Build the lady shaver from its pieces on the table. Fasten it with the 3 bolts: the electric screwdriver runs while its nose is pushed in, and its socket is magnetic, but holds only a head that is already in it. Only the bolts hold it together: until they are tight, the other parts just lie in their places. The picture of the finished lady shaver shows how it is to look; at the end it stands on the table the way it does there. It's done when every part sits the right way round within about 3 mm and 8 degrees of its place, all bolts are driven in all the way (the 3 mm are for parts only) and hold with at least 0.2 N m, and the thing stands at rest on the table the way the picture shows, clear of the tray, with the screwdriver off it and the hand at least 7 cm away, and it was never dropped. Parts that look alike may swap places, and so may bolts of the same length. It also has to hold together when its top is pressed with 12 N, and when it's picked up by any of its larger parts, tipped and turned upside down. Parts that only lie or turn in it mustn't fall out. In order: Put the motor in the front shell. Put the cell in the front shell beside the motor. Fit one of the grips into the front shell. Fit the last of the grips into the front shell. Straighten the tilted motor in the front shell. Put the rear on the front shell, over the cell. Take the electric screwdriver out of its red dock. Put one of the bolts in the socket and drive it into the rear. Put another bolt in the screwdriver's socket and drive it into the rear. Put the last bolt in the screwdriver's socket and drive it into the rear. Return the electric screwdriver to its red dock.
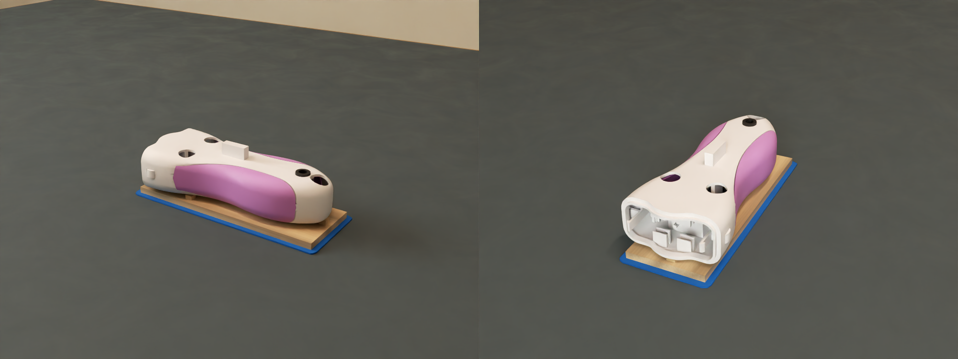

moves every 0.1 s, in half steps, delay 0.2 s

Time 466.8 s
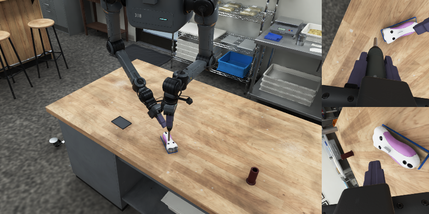C535 R508734534554558439462581544002e432651623 L514700499500600501522499598032e563650577

R414494524 L533474420498492499500
R413494522 L545474424500492500500
R412494520e434474519 L556478429500490500500
R412494520 L564482435498490499500
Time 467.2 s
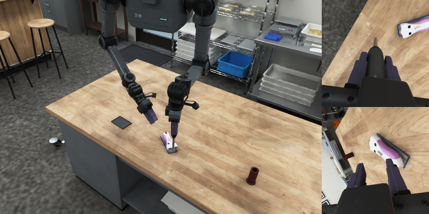C535 R491731540554558439462581544040e419647631 L521695480500600501516499599032e554653565

R420492519 L575484443498492499500
R431490517 L585486450500492500500
R446492513 L591490459500492500500
R461494509 L590494466498494499500
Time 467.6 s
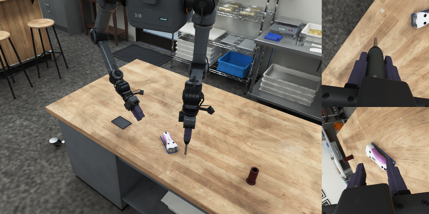C535 R473729544554558439462581544040e405640636 L536691467499600501509499600032e551653555

R480496503 L592500478500494497500
R494500501 L592502485498494499500
L596504490498494499500
L596504493500494500500
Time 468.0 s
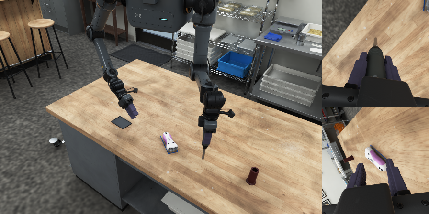C535 R465728546554558439462581544040e400637638 L556691460499600501504499600032e551653549

L597504495501494498500
L598508497500494497500
L596510500498494499500
L594508503500496500500
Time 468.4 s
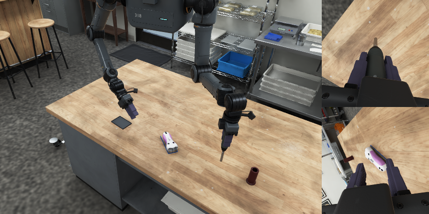C535 R466728546554558439462582544040e400637638 L578692459499600501499499600032e554652546

L593506505501496498500
L591506506498494499500
L589508510498494499500
L587510513
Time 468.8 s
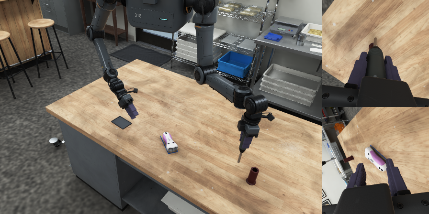C535 R466728546554558439462582544040e400637638 L599695460499600501495499600032e558651541

L576512510500498500500
L561518507500496500500
L536524504
L514528500
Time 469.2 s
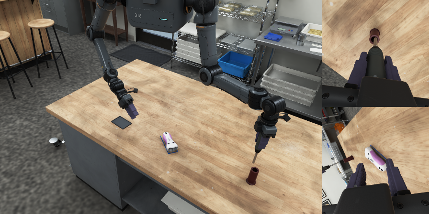C535 R466728546554558439462582544040e400637638 L617698462499600501492499600032e564649537

L501520498
L500506500
hold
hold
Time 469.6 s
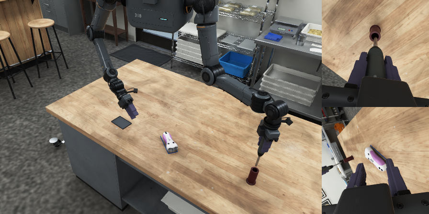C535 R465728546554558439462581544040e400637638 L620703463499600501492499600032e567648536

hold
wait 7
L501512498
L503530495
L503546495
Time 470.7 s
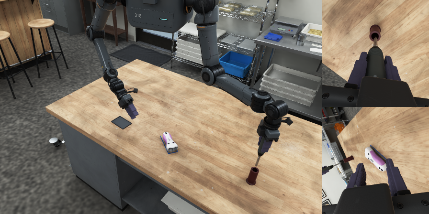C535 R466728546554558439462581544040e400637638 L620703463499600501492499600032e567649536

L503558495
L502564497
L500564500
L499552502e500498493
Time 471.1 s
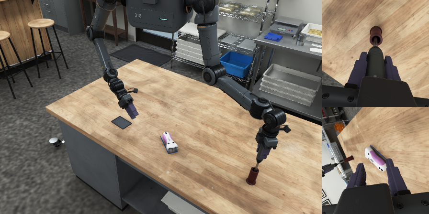C535 R466728546554558439462581544040e400637638 L621715462499600501492499600032e568648535

L499536502
L498522499
L502514501
L502512501
